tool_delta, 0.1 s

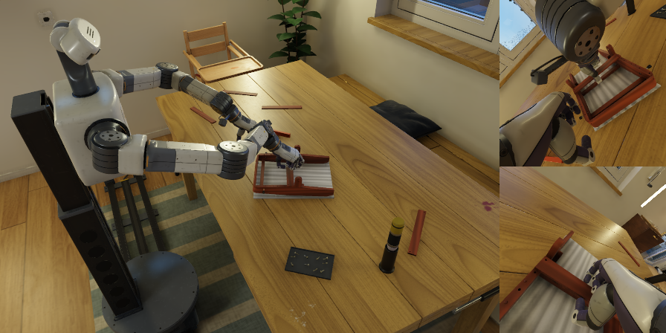R 93 986 1182, 0 100 0, 100 0 -8, 18, tips 17 24 107, 17 70 107, 7 45 63, -10 43 56, -22 41 51. L -62 925 1278, 0 100 0, -99 0 11, 28, tips 16 -17 107, 16 -77 107, 6 -43 74, -10 -40 66, -21 -39 59. Base. Camera 1037, -4 63 78, 100 7 0

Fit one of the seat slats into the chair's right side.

R500500500500500500501t500500500i499501500m500499506r500498506l500498505 L500500500500500500499t499500499i500500500m500500500r500499499l500500500
